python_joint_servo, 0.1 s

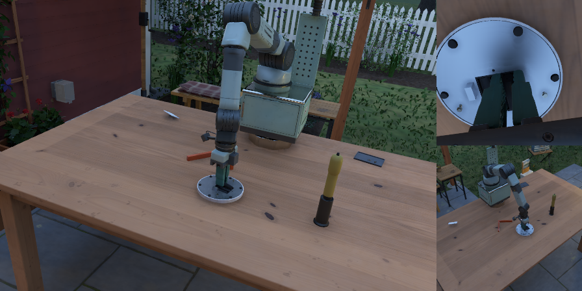R joints 11 58 12 101 -26 23 -61, 481 -45 33, 0 0 -100, -99 15 0, 13. Camera 1514 310 696, -84 -31 -44, -38 92 8
arm.servo_j([0.190, 1.018, 0.209, 1.769, -0.460, 0.399, -1.069])
arm.gripper.move(0.013)

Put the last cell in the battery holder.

arm.servo_j([0.186, 1.028, 0.206, 1.763, -0.461, 0.395, -1.067])
arm.gripper.move(0.007)
